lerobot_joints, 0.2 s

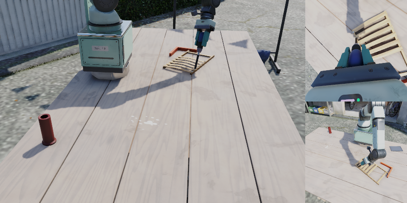R joints -28 56 -2 86 -21 63 -8, 454 117 132, -17 -47 -87, -77 62 -18, 34. Camera 402 -1425 634, -11 87 -48, 99 13 0
{"j1.pos": -28.3, "j2.pos": 55.5, "j3.pos": -1.9, "j4.pos": 86.1, "j5.pos": -20.5, "j6.pos": 62.8, "j7.pos": -8.3, "grip.pos": 36}

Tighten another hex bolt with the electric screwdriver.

{"j1.pos": -27.6, "j2.pos": 54.0, "j3.pos": -1.5, "j4.pos": 87.0, "j5.pos": -20.2, "j6.pos": 62.0, "j7.pos": -8.9, "grip.pos": 0}
